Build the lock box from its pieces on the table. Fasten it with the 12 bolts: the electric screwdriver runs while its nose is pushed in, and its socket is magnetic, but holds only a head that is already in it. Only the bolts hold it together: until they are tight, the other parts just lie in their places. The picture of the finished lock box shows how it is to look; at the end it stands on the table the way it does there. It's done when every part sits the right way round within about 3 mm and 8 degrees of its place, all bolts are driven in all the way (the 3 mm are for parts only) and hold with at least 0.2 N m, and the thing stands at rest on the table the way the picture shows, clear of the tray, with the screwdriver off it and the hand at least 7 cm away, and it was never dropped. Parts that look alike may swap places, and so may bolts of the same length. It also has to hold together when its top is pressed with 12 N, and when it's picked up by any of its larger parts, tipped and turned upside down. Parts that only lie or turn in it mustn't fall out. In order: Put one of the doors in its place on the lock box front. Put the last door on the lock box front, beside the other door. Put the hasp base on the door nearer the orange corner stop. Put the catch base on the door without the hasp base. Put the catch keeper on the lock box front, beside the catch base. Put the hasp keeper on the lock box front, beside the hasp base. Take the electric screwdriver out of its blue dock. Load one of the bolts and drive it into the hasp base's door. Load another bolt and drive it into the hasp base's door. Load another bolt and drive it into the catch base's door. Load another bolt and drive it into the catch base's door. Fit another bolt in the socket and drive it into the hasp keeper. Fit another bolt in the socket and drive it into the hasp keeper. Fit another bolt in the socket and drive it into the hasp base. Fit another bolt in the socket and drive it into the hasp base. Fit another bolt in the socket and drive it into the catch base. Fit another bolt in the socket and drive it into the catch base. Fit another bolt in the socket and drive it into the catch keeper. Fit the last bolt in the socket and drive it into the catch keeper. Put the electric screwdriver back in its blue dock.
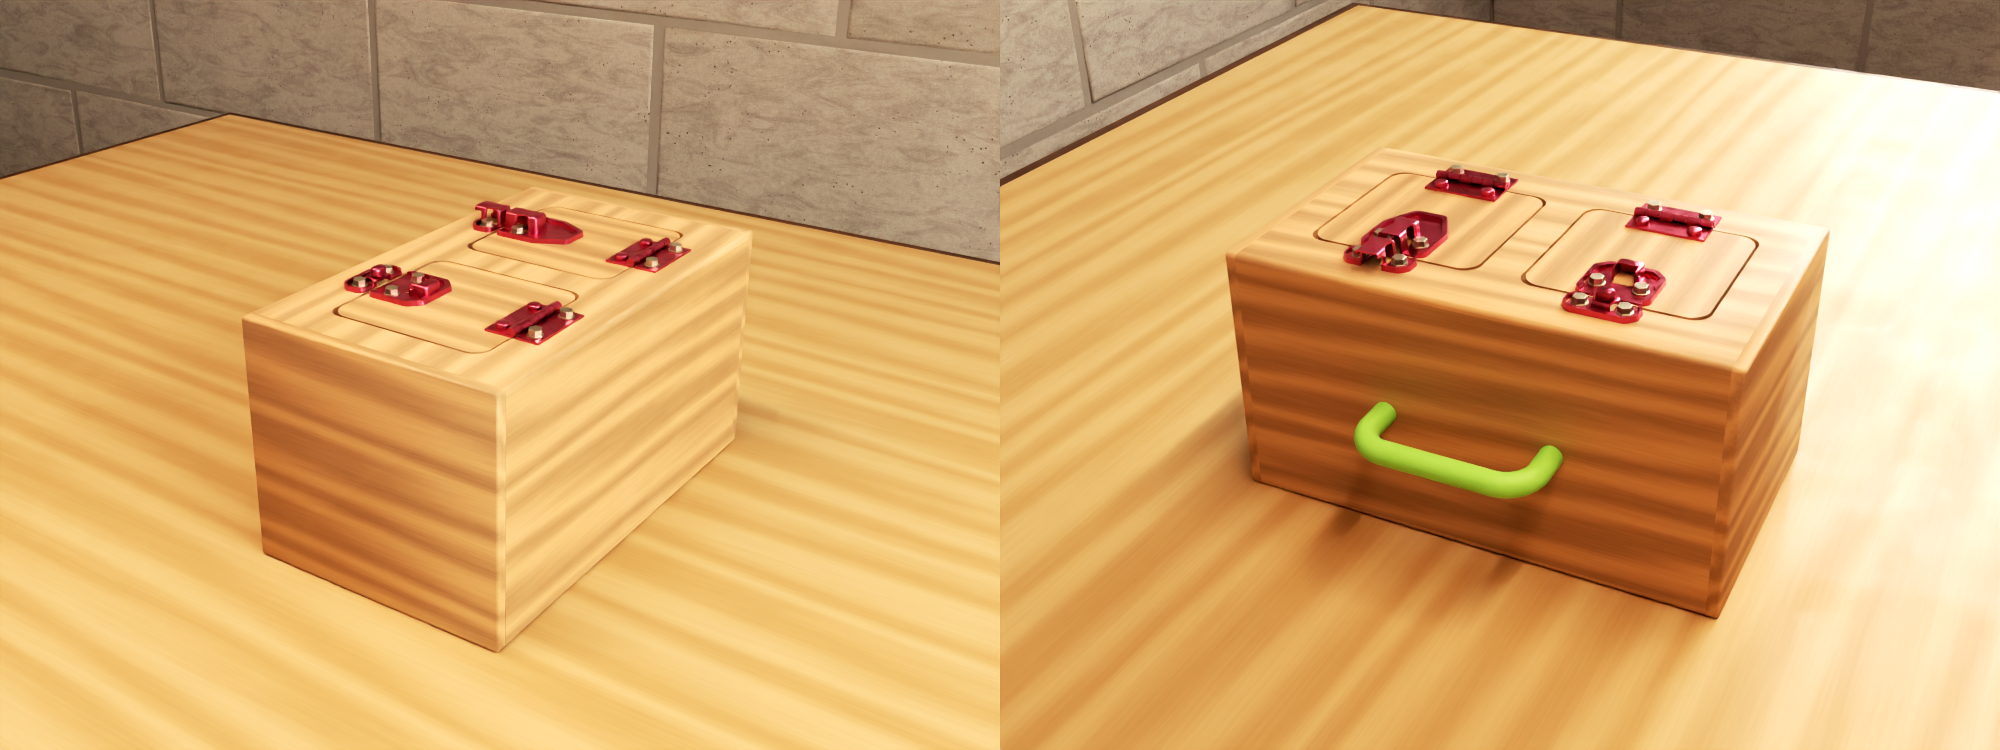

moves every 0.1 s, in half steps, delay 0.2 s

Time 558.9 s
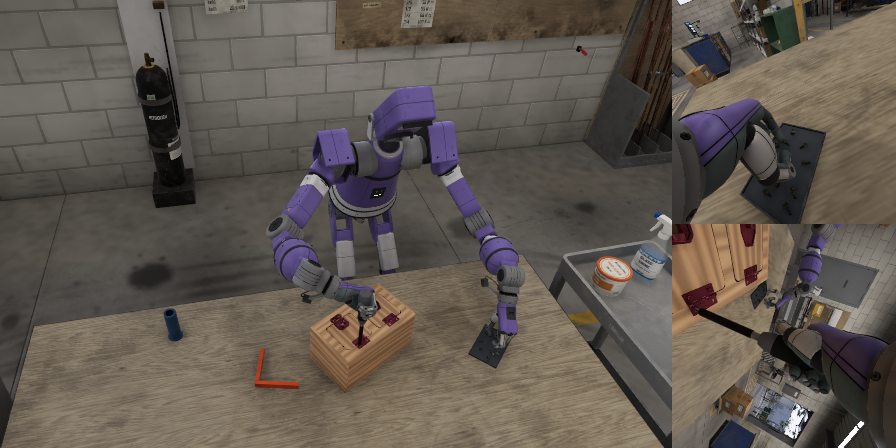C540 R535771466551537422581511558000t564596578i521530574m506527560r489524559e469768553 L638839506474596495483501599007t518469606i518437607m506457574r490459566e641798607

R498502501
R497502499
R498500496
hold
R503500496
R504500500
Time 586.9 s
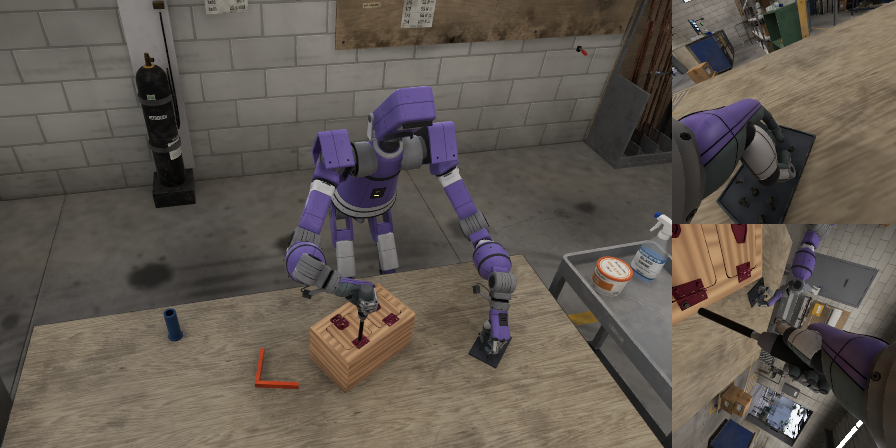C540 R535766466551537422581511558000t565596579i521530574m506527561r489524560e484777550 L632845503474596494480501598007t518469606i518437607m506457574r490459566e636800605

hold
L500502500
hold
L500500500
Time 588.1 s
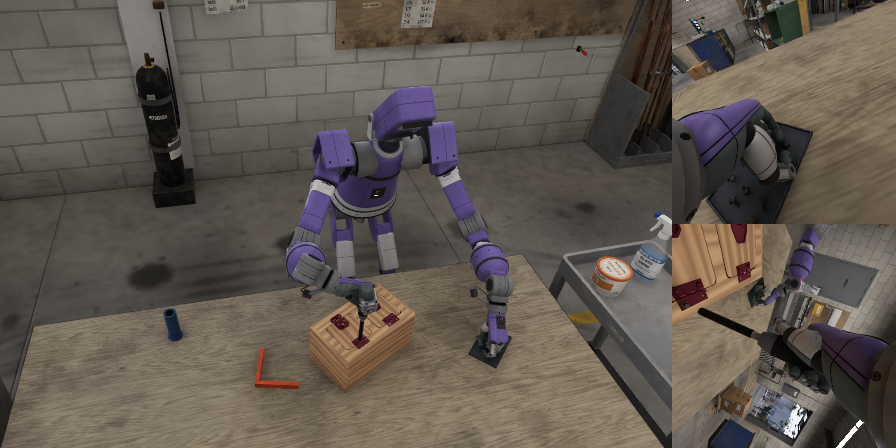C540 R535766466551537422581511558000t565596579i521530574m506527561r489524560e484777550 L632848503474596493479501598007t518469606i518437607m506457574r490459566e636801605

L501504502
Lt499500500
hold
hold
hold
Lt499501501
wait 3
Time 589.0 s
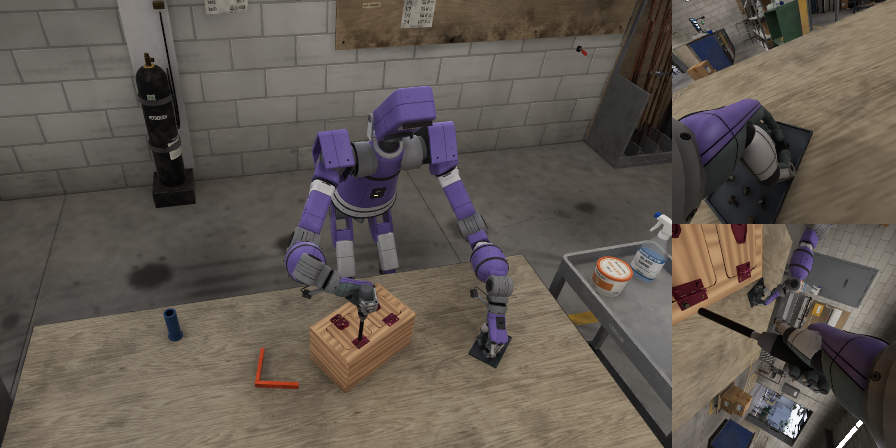C540 R535766466551537422581511558000t565596579i521530574m506527561r489524560e484777550 L632848503474596494479501598006t518468606i518437607m506457574r490459566e635801605

hold
Lt499500500
Lt500498499i500502499m500500499r500500499
Lt500496499i500504499m500500497r500500497
Lt500496499
Lm500500497r500500497
L500502500t499498499i500502499m500500497r500500497
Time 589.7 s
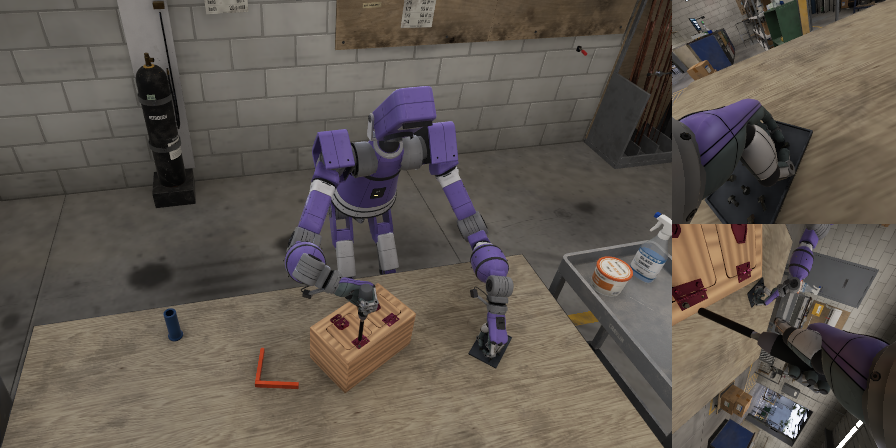C540 R535766466551537422581511558000t565596579i521530574m506527561r489524560e484777550 L632848503474596494479501598002t518465605i518440607m506457571r490459564e635801605

Lt499499500i500501500m500500497r500500497
Lt499499500i500502500m500500497r500500497
Lt500499500i500502500m500500497r500500497
Lt500498500m500500497r500499497
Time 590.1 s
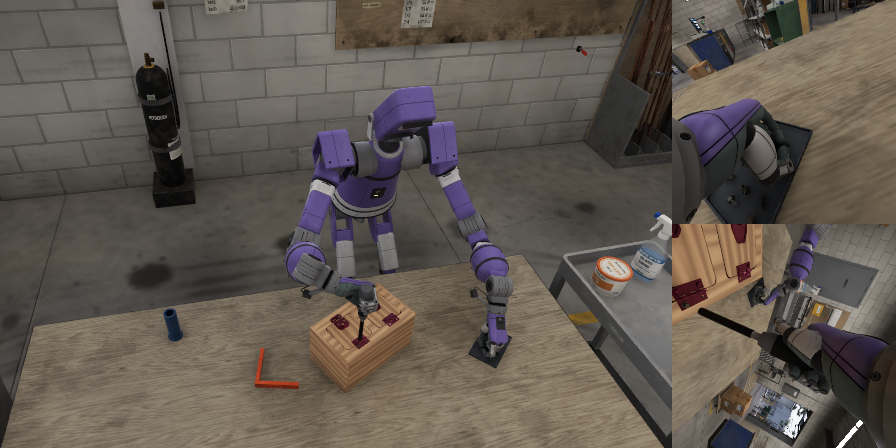C540 R535766466551537422581511558000t565596579i521530574m506527561r489524560e484777550 L632848503474596494479501598000t518463605i518442606m506457568r490459560e635801605

Li500502500m500499498
Lt500498500r500499499
Li500502500m500499499r500499499
Lt500498500m500499499
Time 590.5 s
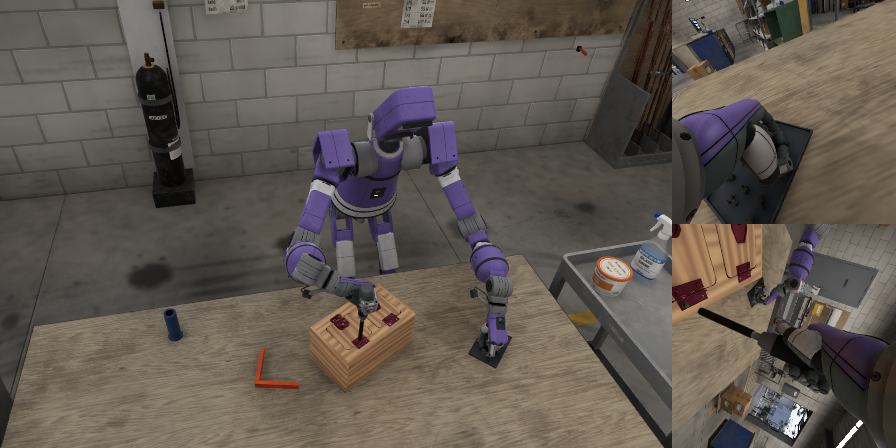C540 R535766466551537422581511558000t565596579i521530574m506527561r489524560e484777550 L632848503474596494479501598000t518461605i519444606m507456565r490458557e635801605

hold
Lt500498500i500502500
Li500502499
Lt500498499
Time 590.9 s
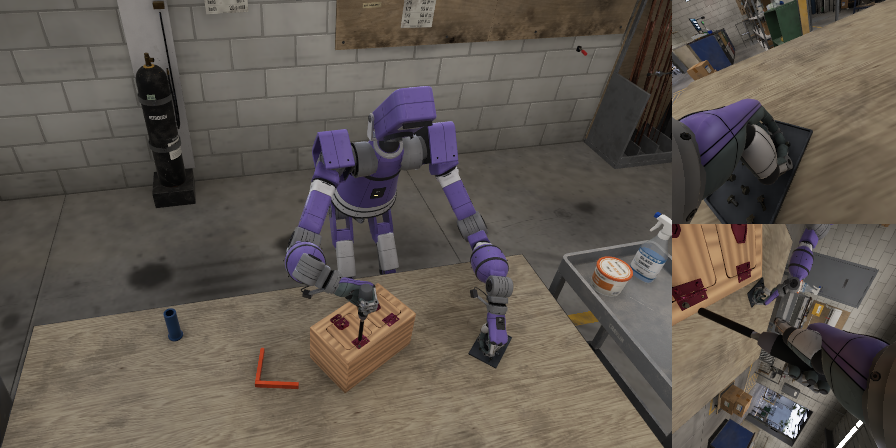C540 R535766466551537422581511558000t565596579i521530574m506527561r489524560e484777550 L632848503474596494479501598000t518460605i519445607m507455564r490458557e635801605

Lt500497499i501503499
hold
hold
hold
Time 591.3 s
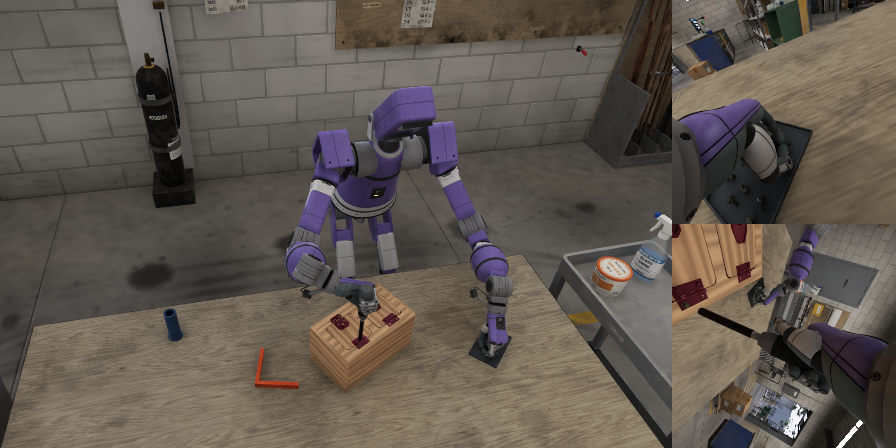C540 R535766466551537422581511558000t565596579i521530574m506527561r489524560e484777550 L632848503474596493479501598000t518460605i519445607m507455564r490458557e635801605

hold
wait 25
R501498502503500501500 L500500500
R508498507504504503500 L500496500
R517498517506508504500 L501492502
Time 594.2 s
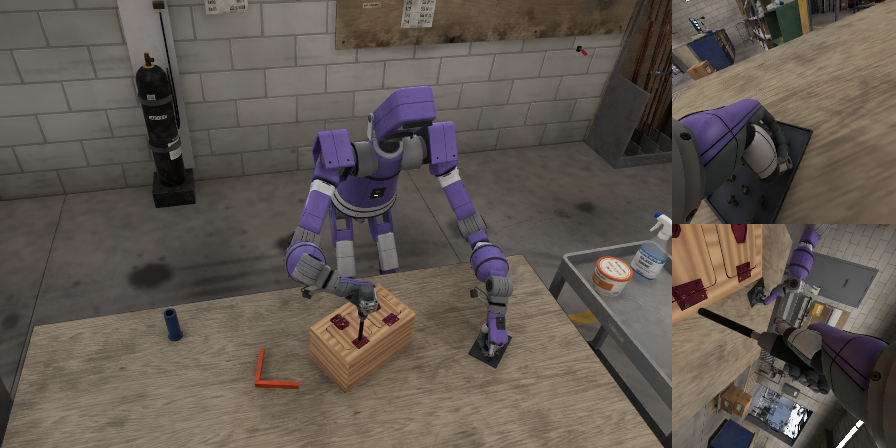C540 R535766466551537422581511558000t565596579i521530574m506527561r489524560e484777550 L632848503474596493479501598000t518459605i519445607m507455564r490458557e635801605

R528500527509514505500 L504486509t501497499i500503498
R539498537511520506500 L510486522
R551496549514524507500 L515486537
R557496557517528508500 L522490552500502500500
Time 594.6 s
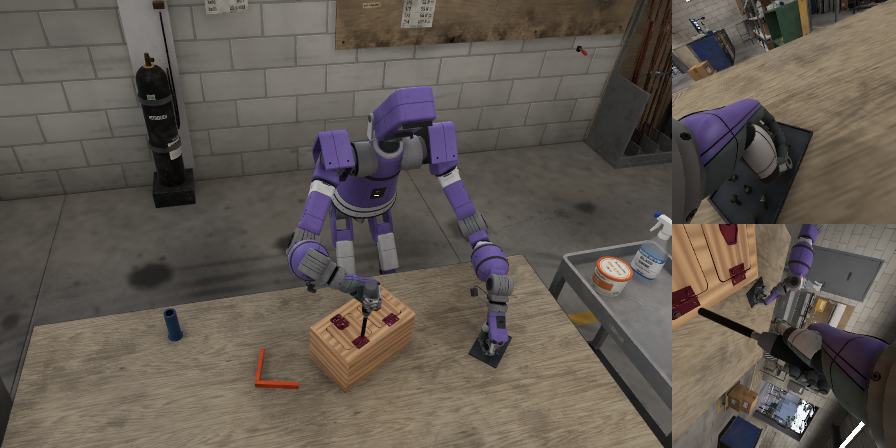C540 R539766470543542420585511552000t565596579i521530574m506527561r489524560e484781553 L632846504474596493479501598000t518459605i519445607m507455564r490458557e637801607

R560500558519530509500 L529496568
R561502555520530506500 L534502581498502501500
R561506555521530503500 L537506589
R559510556521530503500 L536506587e526502585
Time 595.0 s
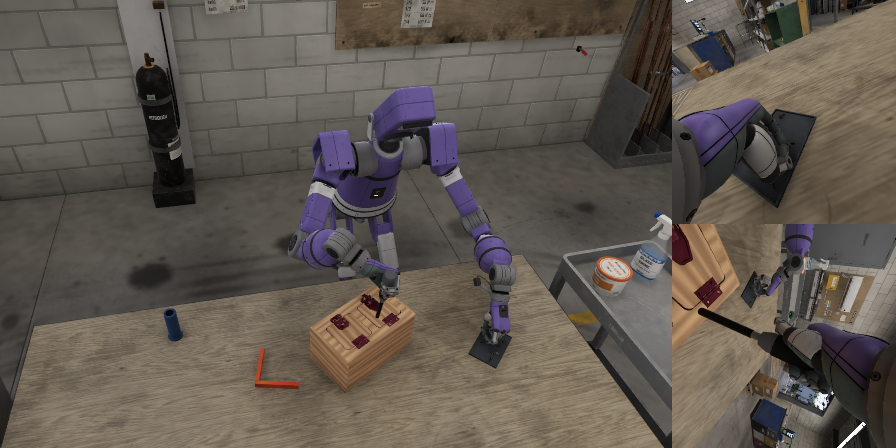C540 R551767481523554419593511534000t565596579i521530574m506527561r489524560e487784554 L638845517474596493480501598000t518459605i519445607m507455564r490458557e644803622

R558514554521530503500 L533506580500502500500
R558516553522530501500e561510498 L528508569
R558518553522532501500 L523510553500502500500
R559518552522532499500 L516512539t500498499i500502499
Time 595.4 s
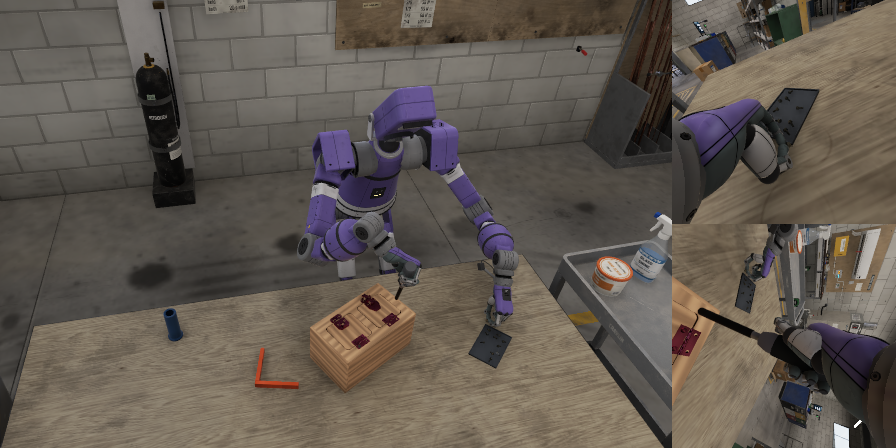C540 R563770493504566425599509513000t565596579i521530574m506527561r489524560e498786553 L645846535474596493481502598000t518459605i519445607m507455564r490458557e649803639

R560516554522530499500e556496496 L508514523t500499500i500501500
R558516553521530497500e541484490 L504510509t500501500i500499500
R557518551520530495500e533478487 L502508504
R556520549522532494500e532476487 Lt500501500
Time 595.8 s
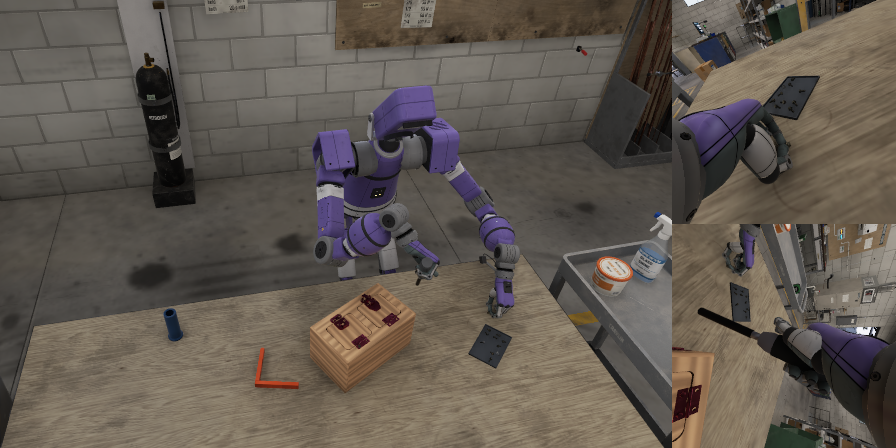C540 R575774505489577437599508491000t565596579i521530574m506527561r489524560e509785552 L648848542474596492482503598000t518459606i519445607m507455564r490458557e650802644

R552526546521532493500e531478490
R545536539521530493500e522486494
R538548533520530491500e513492499 Lt500501500
R530556526519530489500e504498500 Li500499500
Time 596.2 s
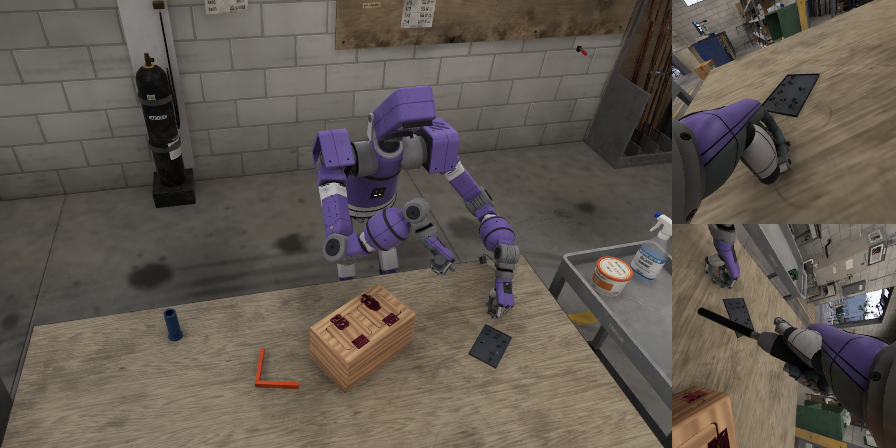C540 R586780516479586453595506469000t565596579i521530574m506527561r489524560e516781550 L648849543474596493482503598000t518460605i519445607m507455564r490458557e650802644

R525566519518530487500e496506502
R519572518516530488500e493508503 Lt500501501
R518572516516530486500e494510505 Lt500502501
R517574517516532486500
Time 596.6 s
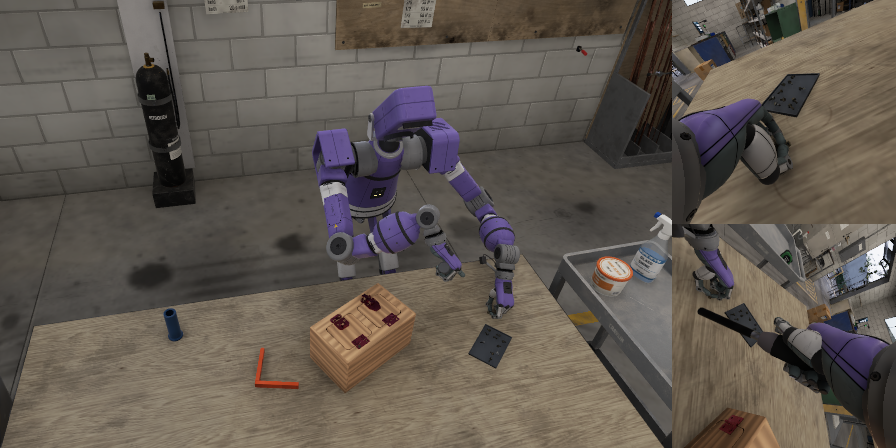C540 R592794522477592470586505449000t565596579i521530574m506527561r489524560e516781550 L648849543474596493482502598000t518460605i519444607m507455564r490458557e650802644

R517572517515530484500 Li500501500
R519570518514530482500e505544531
R519572518512530483500 Lt500501501
R519570518509530482500
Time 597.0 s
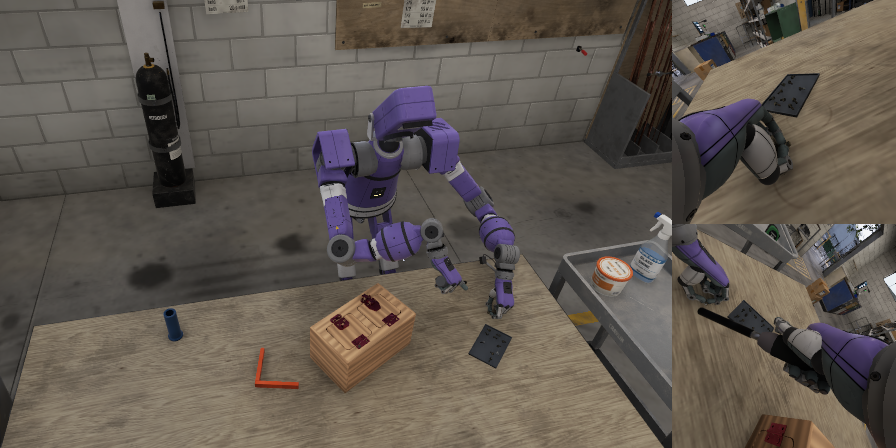C540 R596811526481597486572504431000t565596579i521530574m506527561r489524560e517789555 L648849543474596493482502598000t519461605i519444607m507455564r490458557e650802644

R517572518509530482500
R518574520509530481500
R517574518509532481500e503540540
R517570517507530481500
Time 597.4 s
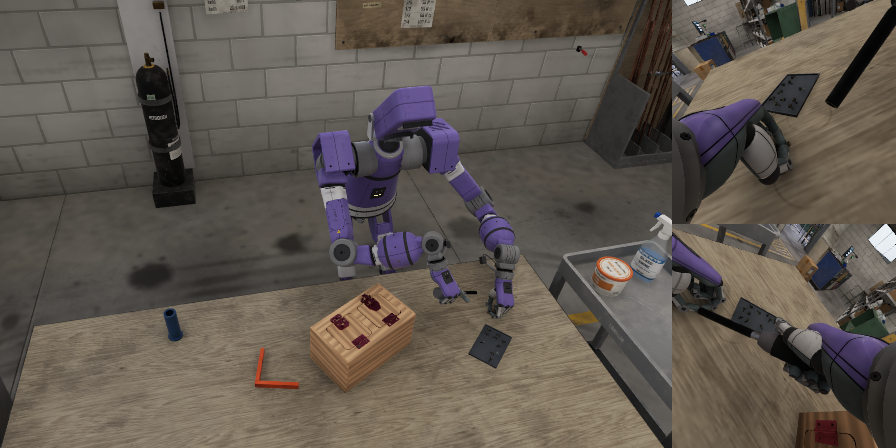C540 R601827530492600497554502416000t565596579i521530574m506527561r489524560e519799564 L648849543474596493482502598000t519461605i519445607m507455564r490458557e650802644

R517566517505526482500 Lt500501502
R511560515504522485500
R508550512501518488500 Lt499501502
R506538508500512491500
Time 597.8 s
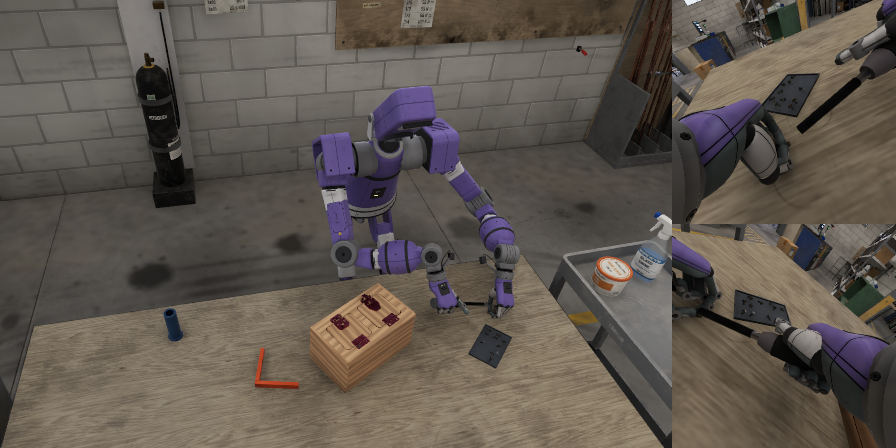C540 R605842534505600503535501406000t565596579i521530574m506527561r489524560e520806573 L648849543474596493482502598000t519461606i519445607m507455564r490458557e650802644

R504524505500506496500
R503516501
R500508500
R500502500499500498500 Lt500502500
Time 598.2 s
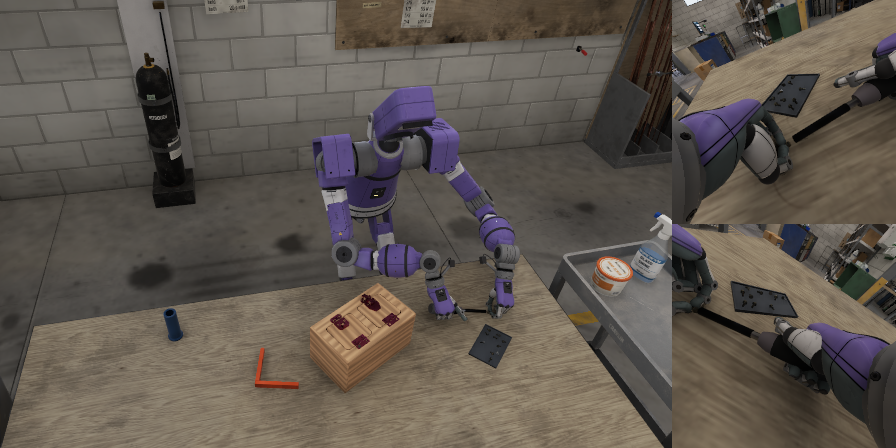C540 R606850536510599503528500404000t565596579i521530574m506527561r489524560e520808576 L648849543474596493482502598000t518461606i519445607m507455564r490458557e650802644

hold
hold
hold
hold
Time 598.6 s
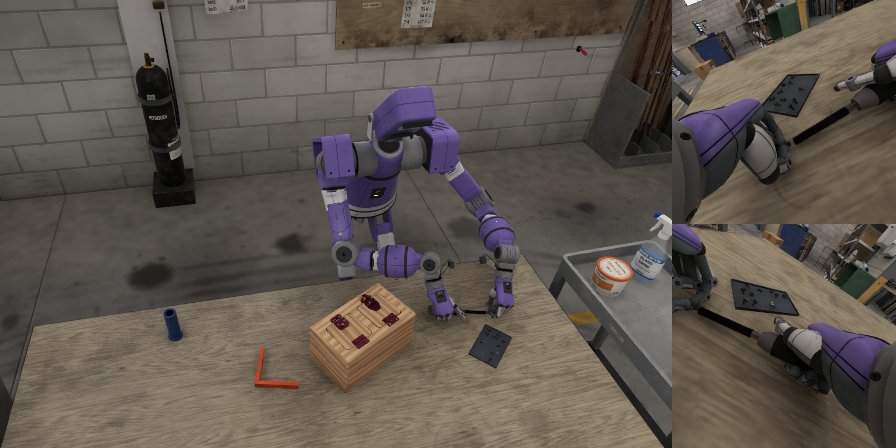C540 R606851536511599503528500404000t565596579i521530574m506527561r489524560e520808577 L648849543474596493482502598000t518461605i519445607m507455564r490458557e650802644

Lt499501501
hold
R500500500
hold
hold
R500502500
Lt500501502
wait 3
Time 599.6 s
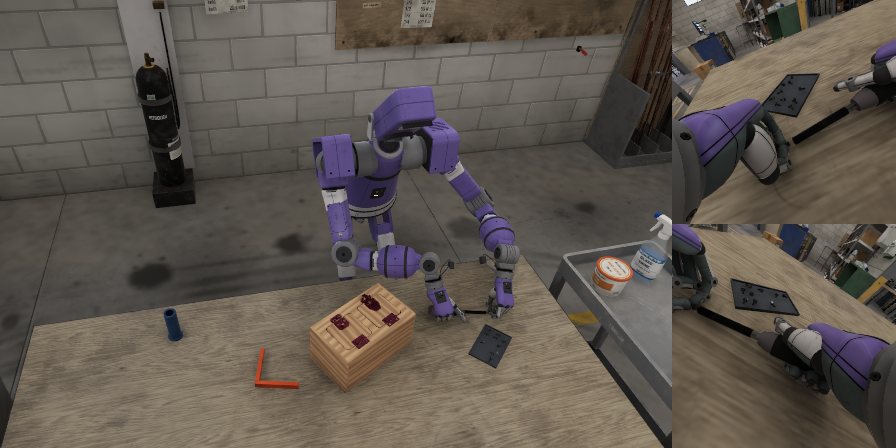C540 R606851536511599503528499404000t565596579i521530574m506527561r489524560e520808577 L648849543474596493482502598000t518461605i519445607m507455564r490458557e650802644

hold
R500500500
hold
Lt499502501
Re517520541
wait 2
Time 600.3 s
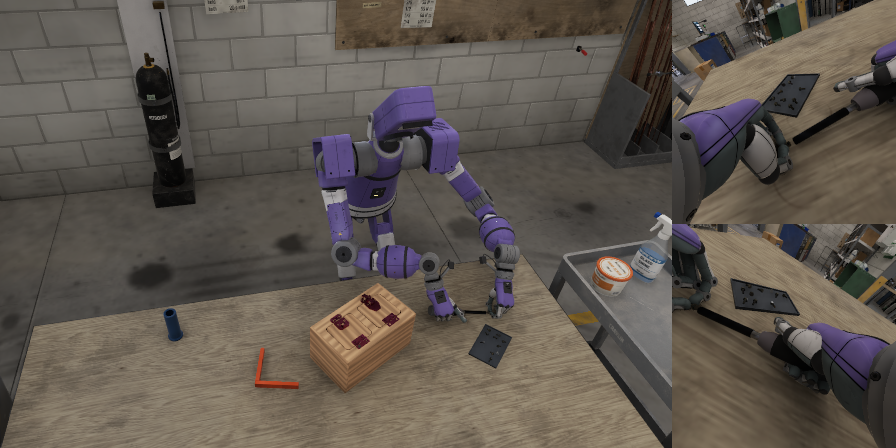C540 R606851535512599503528500404000t565596579i521530574m506527561r489524560e521810580 L648849543474596493482502598000t518461606i519445607m507455564r490458557e650802644

hold
hold
hold
Lt500501500
hold
hold
hold
hold
Lt500501501
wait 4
Lt500500501
hold
hold
R500500500 Lt500500501
hold
hold
hold
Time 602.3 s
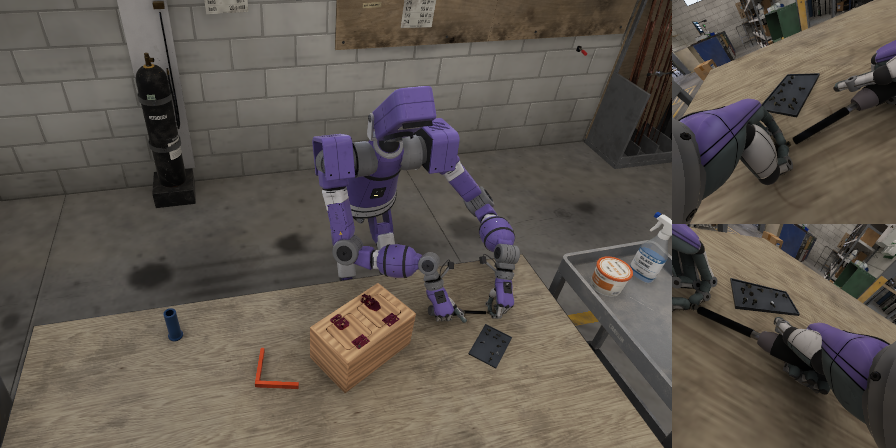C540 R606851536512599503528499404000t565596578i521530574m506527561r489524560e522811582 L648849543474596493482502598000t518461606i519445607m507455564r490458557e650802644

Ri500502499m499502501r500502501
Ri500502498m499502500r500502500
R503500501i500501497m499503499
Ri501501495m500503497r500503498
R505498502
R505498502i500498492m500503496r500502490
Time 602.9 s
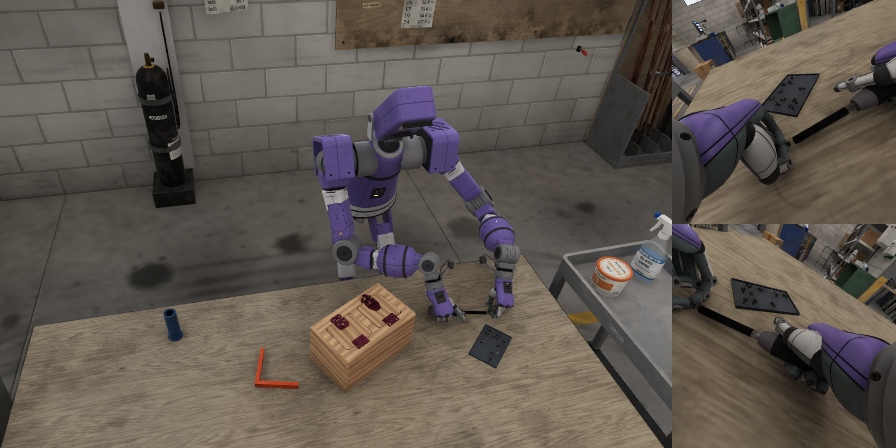C540 R606851536512599503528500404000t565596578i521531575m505527563r489525563e522811582 L648849543474596493482502598000t518461606i519445607m507455564r490458557e650802644

R505498502i500498492
hold
R502500499
R504500500r500503493 Lt500501501
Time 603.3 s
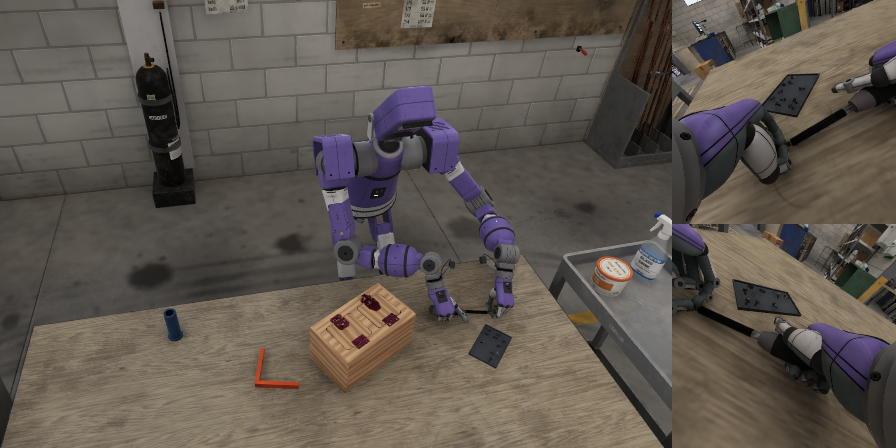C540 R607851536511599503527500404000t565596578i521530573m506527561r489524560e523811582 L648849543474596493482502598000t518461606i519445607m507455564r490458557e650802644

R506498499e504492489 Lt499500501i500500501m500501509r500502507
R506498499 Lt499497501i500504501m500501511r500502510
R505500497499500503500
R508500503e506494493 Lt499499499i500502499r500500504
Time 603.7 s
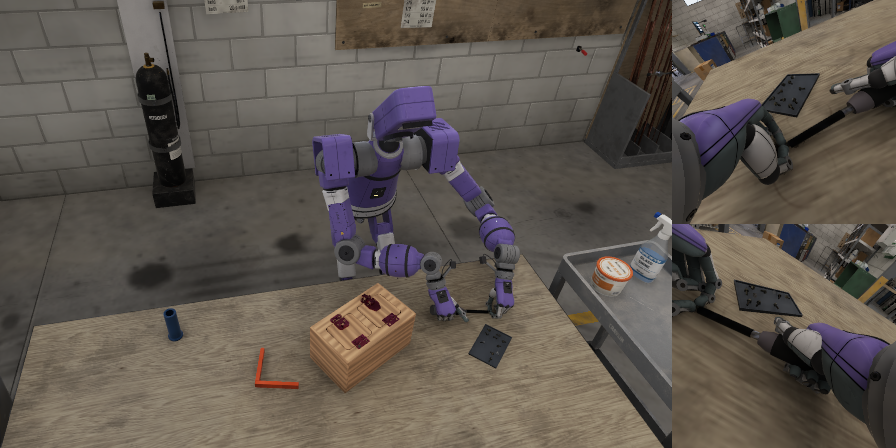C540 R608851536511599503527499404000t565596578i521530573m506527561r489524559e523810581 L648849543474596493482502598000t518461606i519444608m507456568r490459560e650802644

R510500507 Lt501497498i501503497m500500499r500500499
R511500506e508492488
R514500502e509488482 Li501504498m500500497r500500498
R516500501
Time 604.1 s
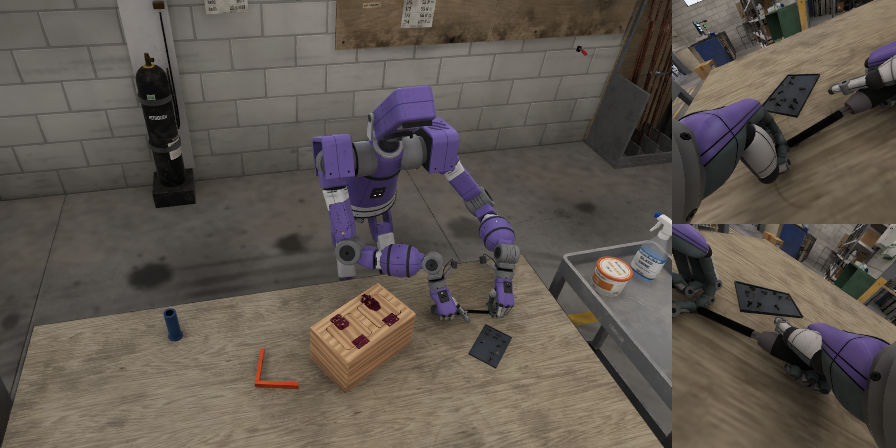C540 R609851536511599502527499404000t565596578i521530573m506527561r489524559e524809579 L648849543474596493482502598000t518460606i519446607m507456574r490460565e650802644

R514500507e510488489 Lt501497499r500500499
hold
R508498503e504488485
R505498502 Lt500499500i500502499
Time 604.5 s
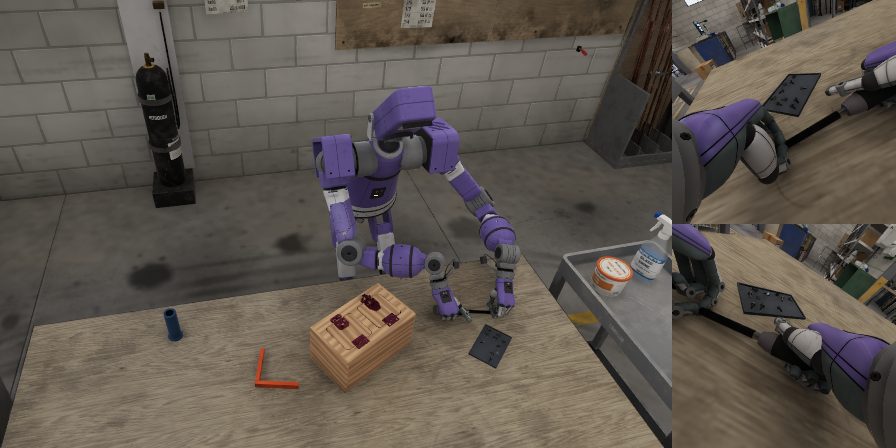C540 R611851537512599502527499404000t565596578i521530573m506527561r489524559e525807577 L649849543474596493481502598000t517459605i519445608m507456571r490460564e651802644

R498498501 Lt500501500i500499500
R494500501
R489500501 Lt500502500i500498500
R484498499 Lt501503500i500498500
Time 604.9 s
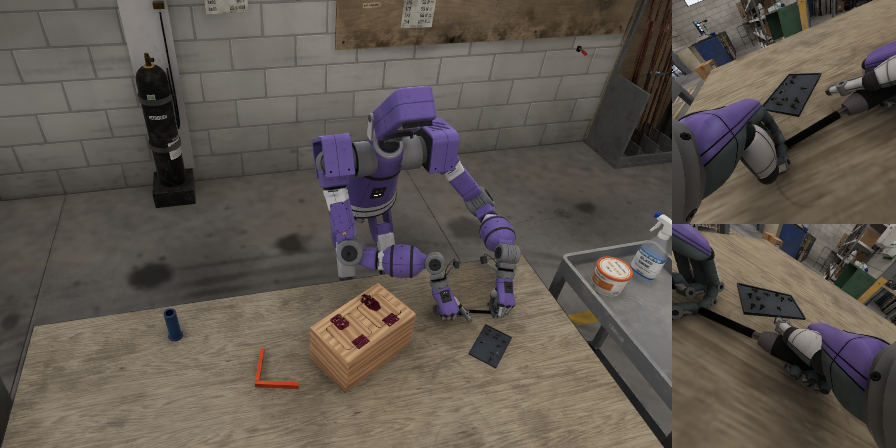C540 R610851536511599502527499404000t565596578i521530573m506527561r489524559e523807575 L649849543474596493481503598000t517460605i519445608m507456571r490460564e650802644

R480498496 Lt501503500i500497500
R480496496 Lt500503500i499496500
R483496497 Lt500503501
R488496499
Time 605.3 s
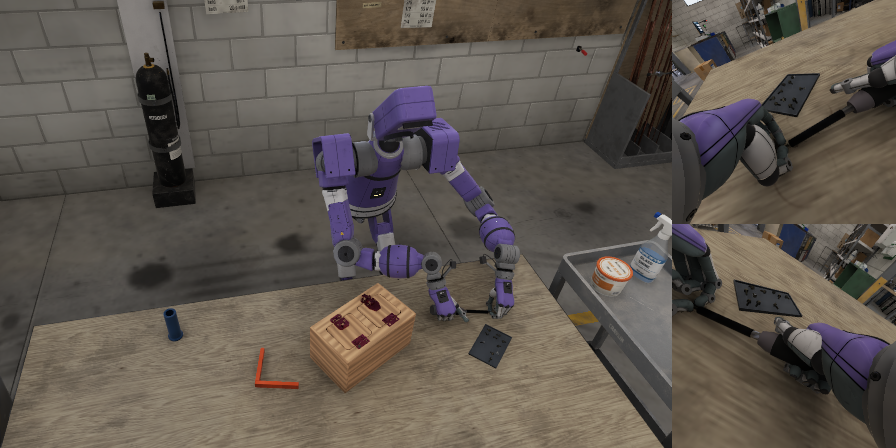C540 R607851536511599502527499404000t565596578i521530573m506527561r489524559e520807575 L648849543474596493482502598000t518463605i519443607m507456571r490460564e650802644

Li500498501
R500498500
Li500500501
hold
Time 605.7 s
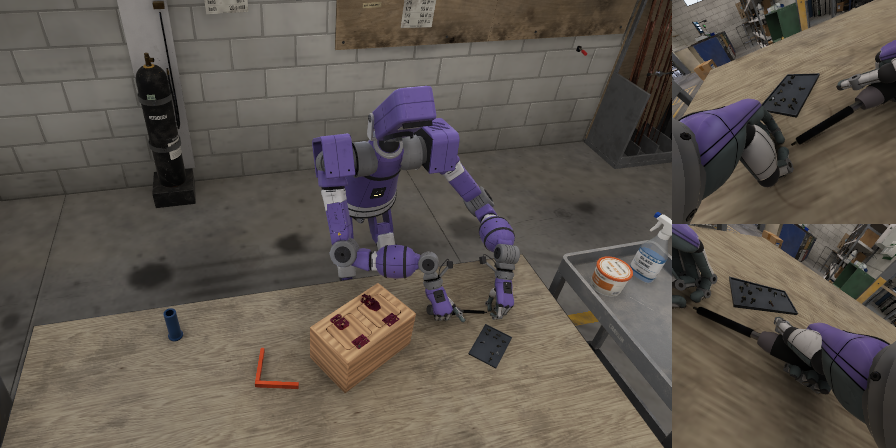C540 R605851536510599502528499404000t565596578i521530573m506527561r489524559e519807575 L648849543474596493482502598001t518464605i519440607m507456571r490460564e650802644

hold
hold
Lt499501500i500501500
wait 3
Lt500500501
hold
hold
Li501500500
Lt500500501
hold
hold
Li499500500
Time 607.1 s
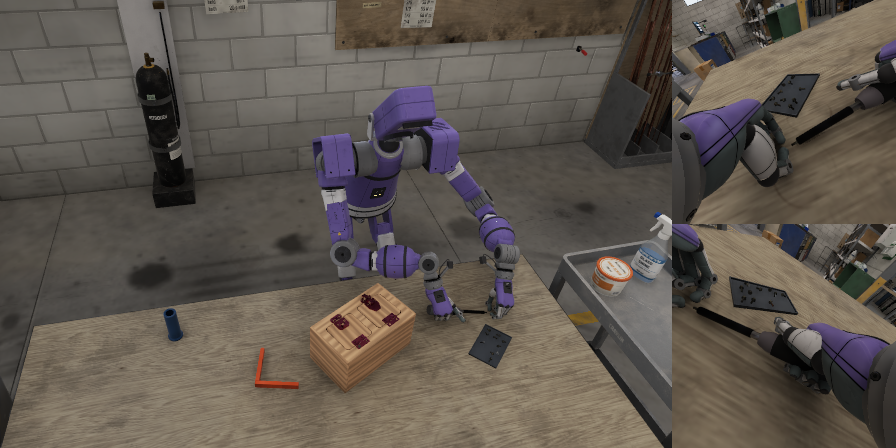C540 R605851536510599502528499404000t565596578i521530573m506527561r489524559e519807575 L648849543474596493482502598000t517464605i519441608m507456571r490460564e650802644

hold
Lt500499500
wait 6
Lt499500500
hold
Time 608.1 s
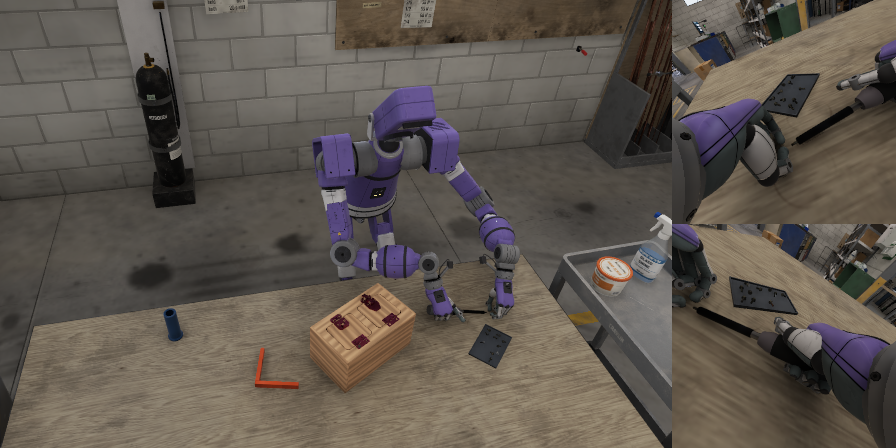C540 R605851536510599502528499404000t565596578i521530573m506527561r489524559e519807575 L648849543474596493482502598000t517463605i518441608m507456571r490460564e650802644

Lt500501500
hold
Lt500501501
hold
hold
Li501499500
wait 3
Li499500500
R497496499 L500500500t500505503i499497500m500500501r500500501
R495494498 L500496500t500506503m500500502r500500502
R489486496500498500500 L500490496498502501500i499497500
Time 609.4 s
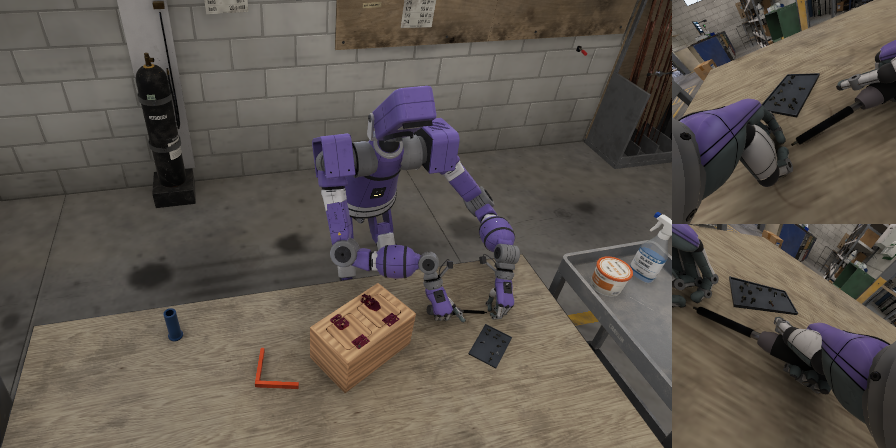C540 R605851536510599502528499404000t565596578i521530573m506527561r489524559e518807575 L648849543474596493482502598000t517464605i519440607m507456571r490460564e650802644

R487474495499494503500 L500484491498504501500m500500502
R485460492499488507500e486482474 L502478477500506500500t501501499r500500501
R483448488497482512500 L505476458500512500500
R482440484496478515500 L508476437500518500500
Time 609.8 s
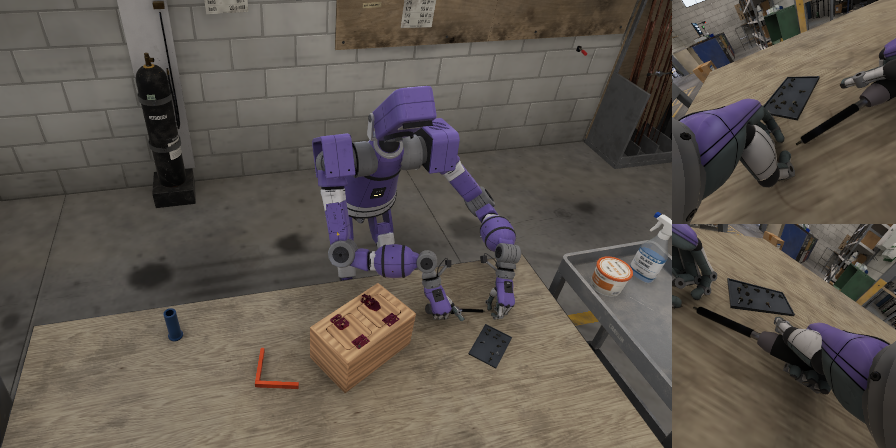C540 R602847535509600502531499405000t565596578i521530573m506527561r489524559e516806572 L648847541474596493484503599007t517469608i518437607m507456574r490460565e651801642

R483434483495474518500 L512480422502522499500t500500499
R485428483493472519500 L512482413502526499500
R486426484493470519500e494456454 L512484408500528500500
R486424484491468518500 L512486413500524500500
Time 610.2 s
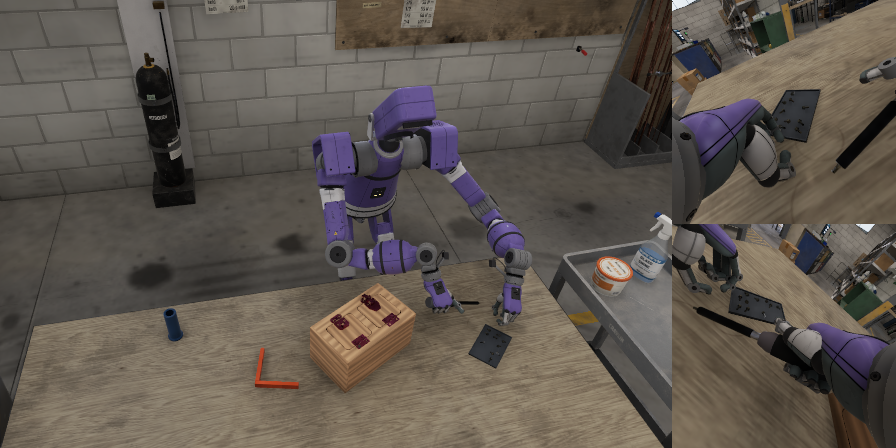C540 R598834532497600499547500412000t565596578i521530573m506527561r489524559e514799564 L650842527473596498498502600007t518469606i518437608m507456574r490460566e651797622

R487426486491470518500 L511490429502520499500
R487426486490472516500 L508492450501514497500
R487424486490470516500 L506494466499510498500
R484428485487470515500 L503498483
